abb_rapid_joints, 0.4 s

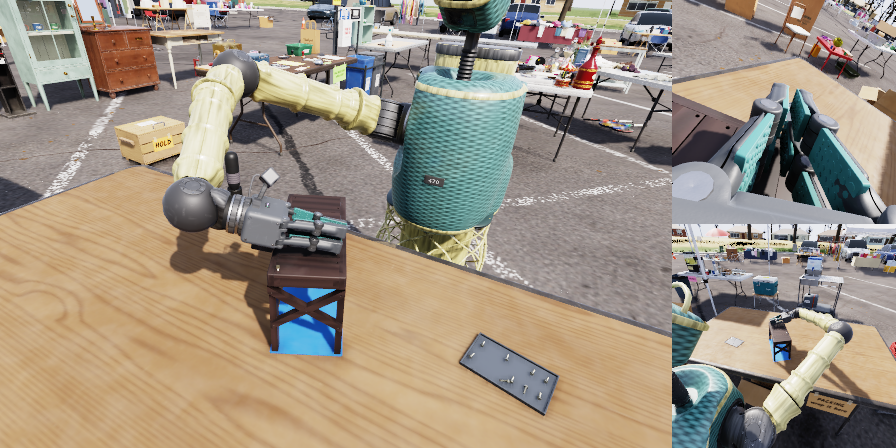R joints 115 34 54 78 14 -81 70, 782 -55 224, -47 85 -23, 86 50 10, 6. Torso joints 434. Base. Camera 1244 162 564, -77 -36 -53, -45 89 5
MoveAbsJ [114.8,34.0,54.2,78.3,13.6,-81.3,70.0], vmax, fine, tool0;
g_MoveTo 5.9;
Set_torso [434.5];
Set_base [0.0,0.0,0.0];

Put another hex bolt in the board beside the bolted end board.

MoveAbsJ [114.7,34.0,54.2,78.3,13.6,-81.2,69.9], vmax, fine, tool0;
g_MoveTo 0.2;
